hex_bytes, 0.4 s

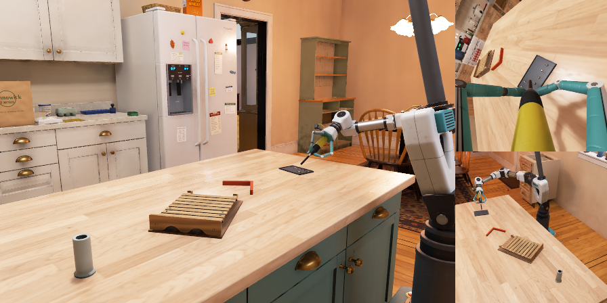R 403 381 1726, -70 59 -41, 48 81 35, 20, tips 0 -17 166, 15 8 166, -14 8 166. Base. Camera 446, 0 20 98, 100 1 0

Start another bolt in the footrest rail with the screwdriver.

8698A37FA8E67A582DF858008008008008008007F380180D800800800
